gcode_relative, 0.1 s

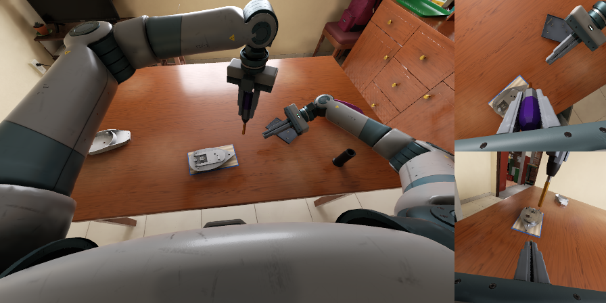R 537 -222 80, -17 88 -44, 96 24 12, 2. L 517 -114 256, -1 0 -100, -45 -90 0, 29. Base. Camera 123 -10 677, 50 -5 -86, -9 -100 0

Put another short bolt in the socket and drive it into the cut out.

T1 G91 G1 X-3.2 Y14.6 Z-1.6 A2.4 B2.2 C-0.3 S4.4
T2 G91 G1 X0.6 Y-2.4 Z-6.9 A0.0 B0.0 C0.0 S19.0
